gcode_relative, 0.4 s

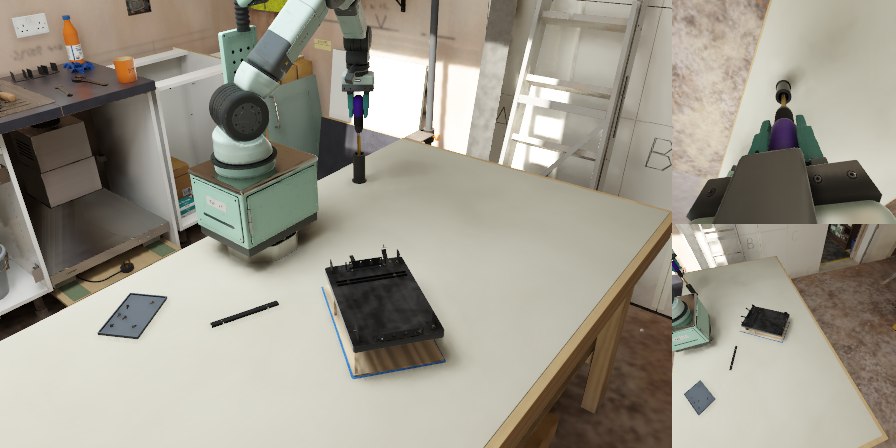R -41 460 231, 0 0 -100, 82 57 0, 34. Camera 1074 -875 838, -59 64 -50, 75 66 -3

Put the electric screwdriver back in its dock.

G91 G1 X0.5 Y-0.8 Z-43.4 A0.0 B0.0 C0.0 S24.2
